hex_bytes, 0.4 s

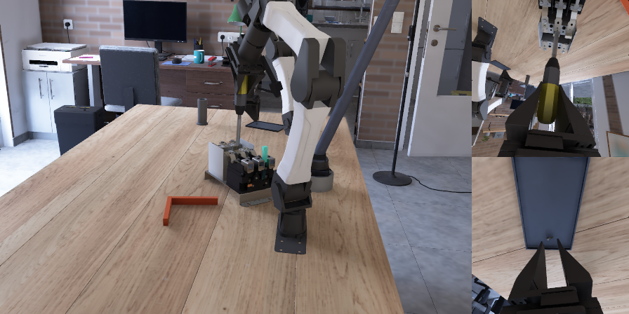R 101 512 1959, 0 100 0, -26 0 -96, 25. L 27 257 1272, -29 78 56, -90 -1 -44, 30. Camera 1302, 1 33 94, 100 -3 0

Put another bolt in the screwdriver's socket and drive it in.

800800800800800800A9D8107FE7FA7FF8147EBBB7
